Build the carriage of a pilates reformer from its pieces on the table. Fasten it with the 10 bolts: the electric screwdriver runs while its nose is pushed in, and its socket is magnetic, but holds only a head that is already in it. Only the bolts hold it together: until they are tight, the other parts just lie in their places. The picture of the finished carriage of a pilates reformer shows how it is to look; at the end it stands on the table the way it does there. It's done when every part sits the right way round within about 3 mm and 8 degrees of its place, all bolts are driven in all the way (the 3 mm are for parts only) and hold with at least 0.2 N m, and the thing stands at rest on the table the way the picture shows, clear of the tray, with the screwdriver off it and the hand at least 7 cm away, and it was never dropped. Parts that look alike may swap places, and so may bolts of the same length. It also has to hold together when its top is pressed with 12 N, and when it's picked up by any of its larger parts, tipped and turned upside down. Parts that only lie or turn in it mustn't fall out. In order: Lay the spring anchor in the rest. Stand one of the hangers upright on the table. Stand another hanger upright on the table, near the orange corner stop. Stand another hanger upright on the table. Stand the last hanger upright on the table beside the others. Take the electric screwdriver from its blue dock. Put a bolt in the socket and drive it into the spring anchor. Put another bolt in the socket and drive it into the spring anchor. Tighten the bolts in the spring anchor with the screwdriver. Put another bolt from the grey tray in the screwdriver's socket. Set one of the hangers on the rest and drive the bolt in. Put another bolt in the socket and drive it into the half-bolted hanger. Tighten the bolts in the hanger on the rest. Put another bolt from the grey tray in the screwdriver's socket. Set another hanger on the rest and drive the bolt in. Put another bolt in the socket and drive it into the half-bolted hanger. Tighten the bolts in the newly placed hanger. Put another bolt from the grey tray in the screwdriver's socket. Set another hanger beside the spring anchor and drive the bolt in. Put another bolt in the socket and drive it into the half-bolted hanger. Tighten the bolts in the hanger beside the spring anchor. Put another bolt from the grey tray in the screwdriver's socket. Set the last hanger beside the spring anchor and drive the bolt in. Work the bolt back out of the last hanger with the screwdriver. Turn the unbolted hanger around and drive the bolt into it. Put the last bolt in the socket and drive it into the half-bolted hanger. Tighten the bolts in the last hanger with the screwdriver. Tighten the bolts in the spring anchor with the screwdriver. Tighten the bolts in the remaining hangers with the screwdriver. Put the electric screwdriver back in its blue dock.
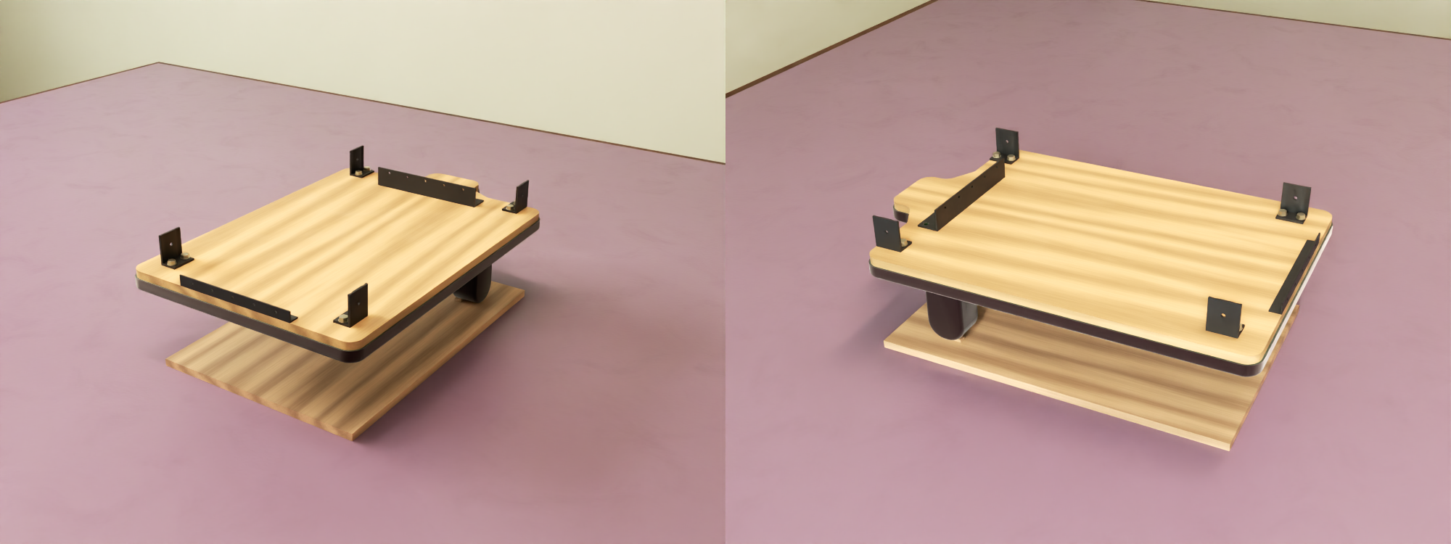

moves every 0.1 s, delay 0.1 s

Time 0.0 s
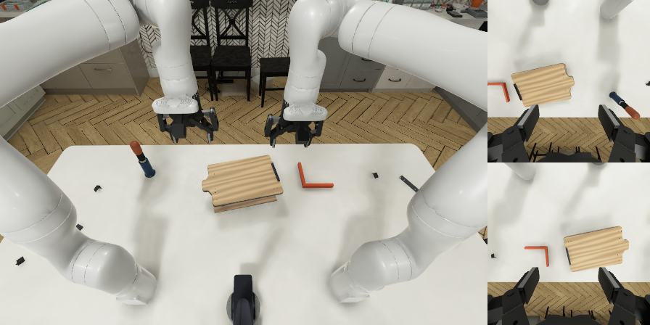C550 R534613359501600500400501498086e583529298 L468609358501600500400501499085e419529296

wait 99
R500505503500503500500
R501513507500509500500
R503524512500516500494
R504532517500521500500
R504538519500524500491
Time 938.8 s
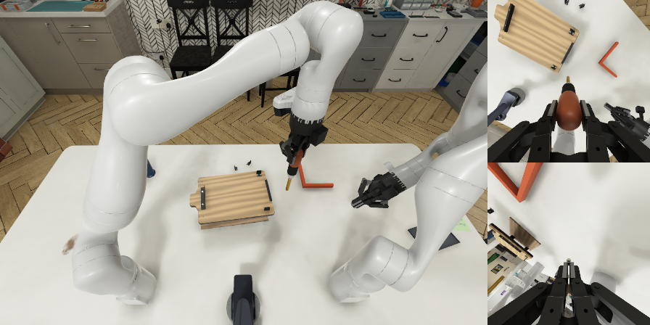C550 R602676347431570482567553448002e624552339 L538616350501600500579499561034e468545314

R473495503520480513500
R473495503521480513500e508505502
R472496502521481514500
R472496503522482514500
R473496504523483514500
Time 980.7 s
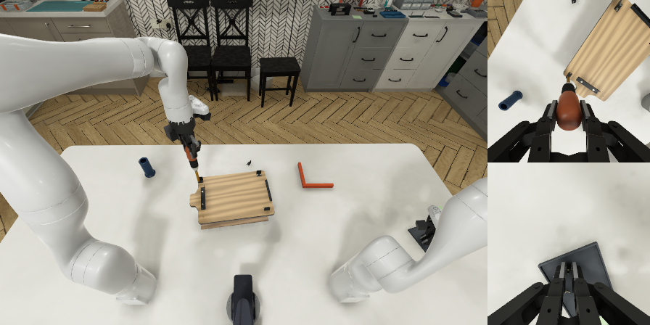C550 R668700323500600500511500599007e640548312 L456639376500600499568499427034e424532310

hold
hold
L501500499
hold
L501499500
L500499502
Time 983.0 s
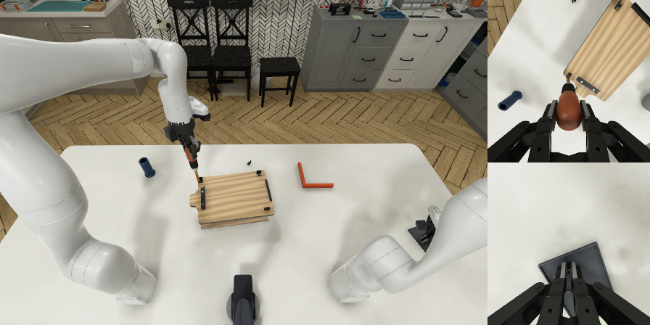C550 R668700323501600500511500599006e640548312 L456640376501600499568499427034e424532310

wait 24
L500502500
L500503500
L500504501
L500505501
L500505501
L500505500
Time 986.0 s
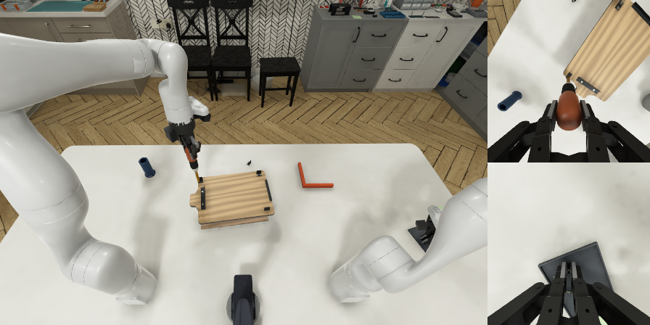C550 R668700323500600500511500599006e640548312 L456640376501600499568499427034e424532311

hold
L500505500
L500505500
L500505500
L500505500
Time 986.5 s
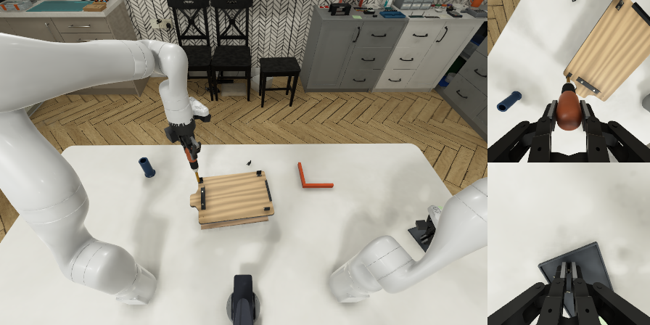C550 R668700323500600500511500599006e640548312 L456641376501600499568499427034e424532311

L500505500
L500506500
hold
L500505500
L500504500
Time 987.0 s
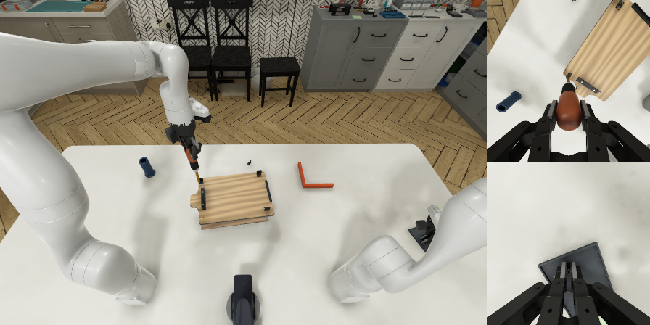C550 R668700323500600500511500599006e640548312 L456642376501600499568499427034e424532312

L500500500
L500495500
L500495500
R500500501
R500499505
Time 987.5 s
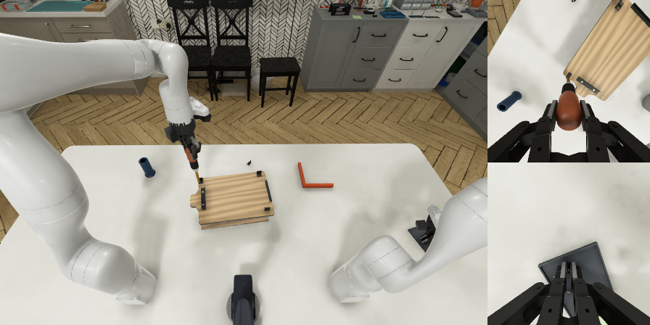C550 R668700323500600500511500599006e640548312 L456641376501600499568499427034e424532311

R500499508 L500498501
R500500508
R500501505
R500501503
R501500501500500500514
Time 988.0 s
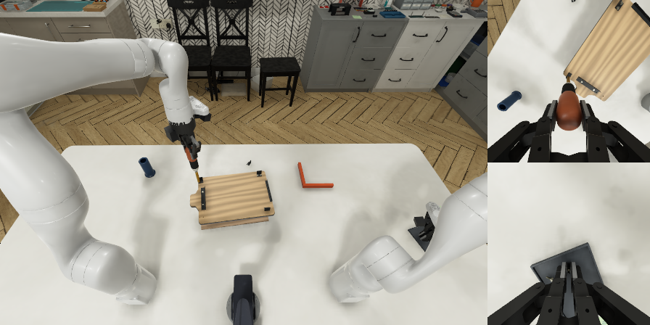C550 R668700326500600499511501599006e639549314 L456640376501600498568498427034e424532311

R500500500500500500506
R500500500
hold
hold
hold
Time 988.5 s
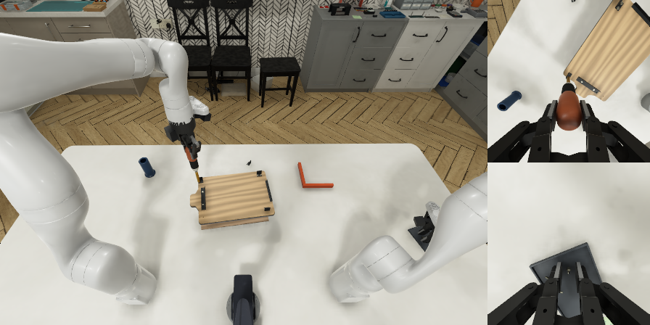C550 R668700327501600499511501599020e639549314 L456640376501600498568498427034e424532311

hold
hold
hold
hold
hold
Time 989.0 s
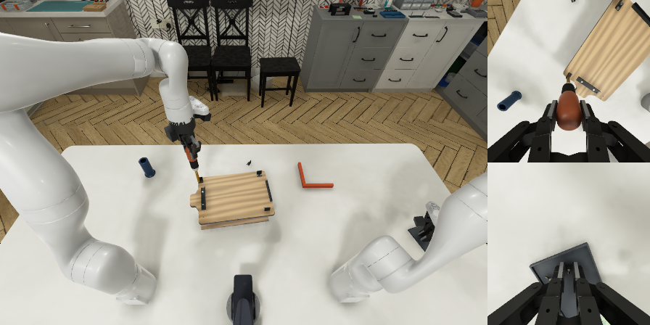C550 R668700327501600499511500599012e639549314 L456640376501600498568498427034e424532311

hold
hold
hold
hold
hold
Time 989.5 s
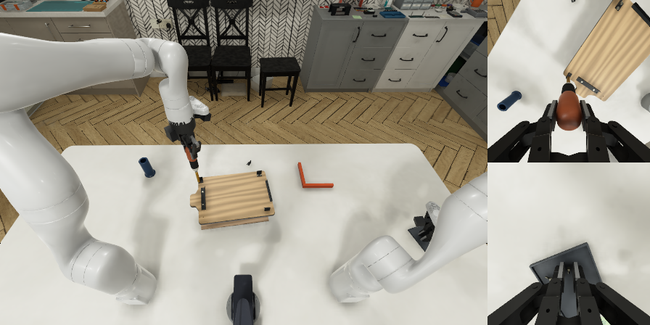C550 R668700327501600499511500599012e639549314 L456640376501600498568498427034e424532311

hold
hold
hold
hold
hold
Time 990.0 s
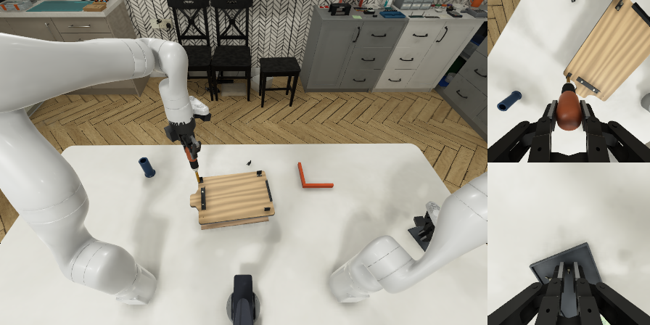C550 R668700327501600499511500599012e639549314 L456640376501600498568498427034e424532311

hold
hold
hold
hold
hold
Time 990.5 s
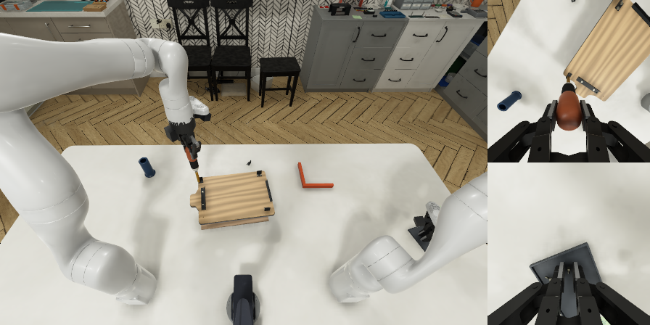C550 R668700327501600499511500599012e639549314 L456640376501600498568498427034e424532311

hold
hold
hold
hold
hold
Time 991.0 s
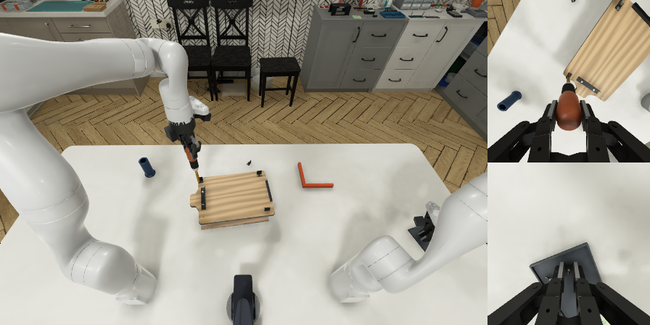C550 R668700327501600499511500599012e639549314 L456640376501600498568498427034e424532311

hold
hold
hold
hold
hold
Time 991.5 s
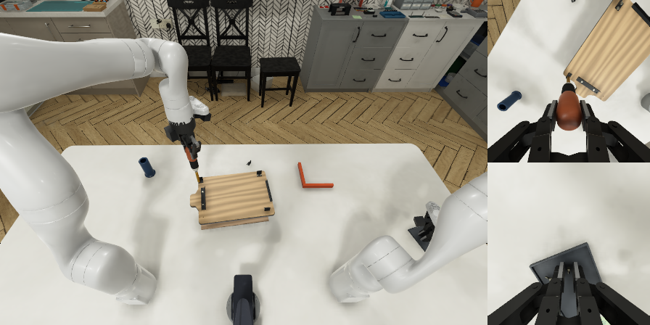C550 R668700327501600499511500599012e639549314 L456640376501600498568498427034e424532311

hold
hold
hold
hold
hold
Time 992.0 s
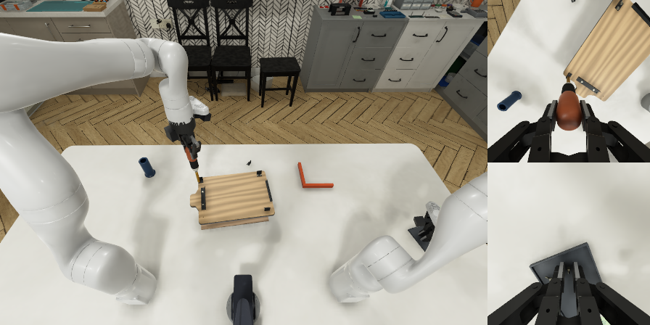C550 R668700327501600499511500599012e639549314 L456640376501600498568498427034e424532311

hold
hold
hold
hold
hold
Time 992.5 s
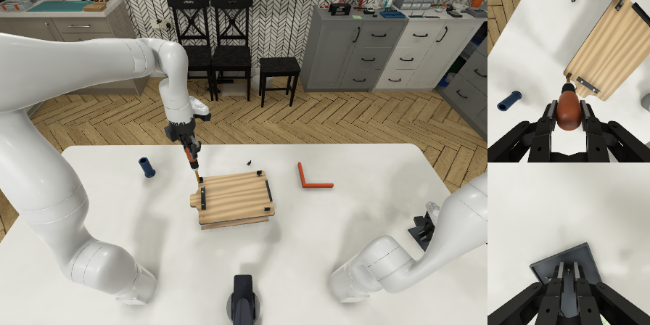C550 R668700327501600499511500599012e639549314 L456640376501600498568498427034e424532311

hold
hold
R501500500500501500500
R505500500500502500500 L501499499501498500500
R508500499500503500500 L501499499501496500500
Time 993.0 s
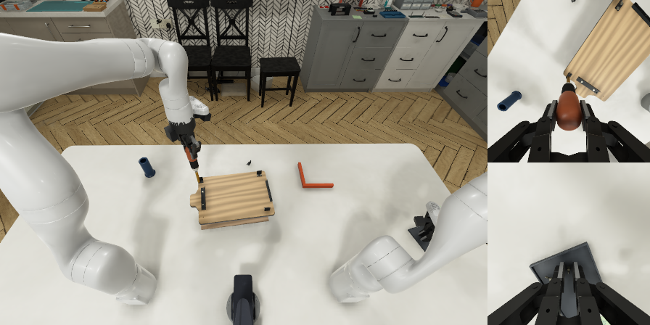C550 R669700327501600499512500599012e639549314 L456640376501600498568498427034e424532311

R510499498500504500500 L501498500501495500500
R508499499500503500497 L500496500
L500495500500501500500
R501500500 L500494500
L500496500500499500500
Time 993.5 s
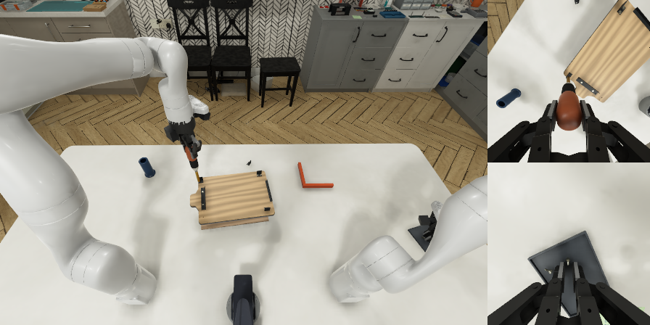C550 R672700326500600499516500599008e641549314 L457639376501600499571499429034e424531310

L500496499500497500500
R500501500 L500490499
L500486499
R499502499 L500485499
R499502500 L500487499
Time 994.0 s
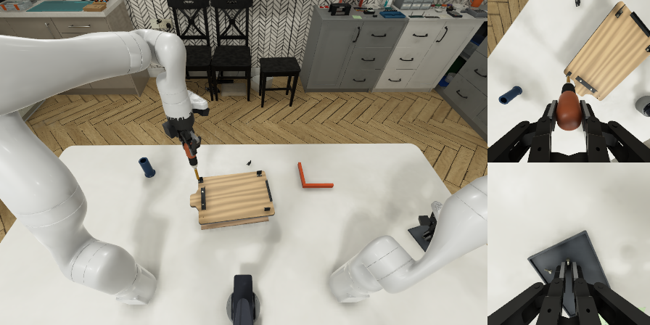C550 R672700326501600499516500599009e641550314 L456634376500600499573499431034e424531308

L500492499
L500497500
hold
hold
hold
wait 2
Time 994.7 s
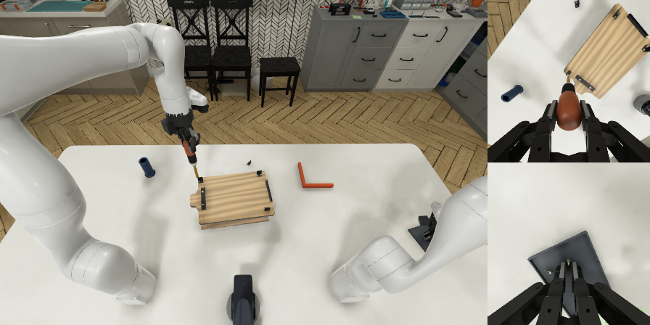C550 R672700326501600499516500599009e641550314 L456632376500600499573499431034e423531307

hold
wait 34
R499501500500500500495
hold
hold
hold
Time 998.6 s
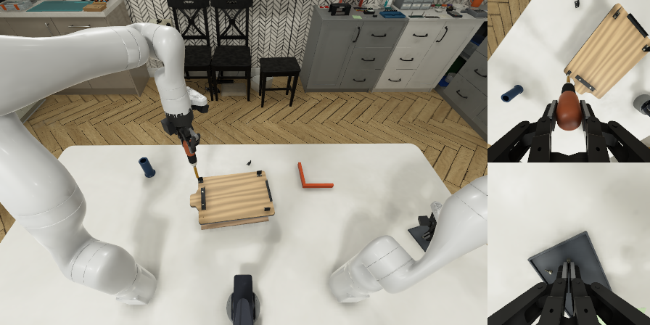C550 R672700326501600499516500599002e641550314 L456632376500600499573499431034e423531307

hold
R500497500
R500492499
R501488499
R501489500
hold
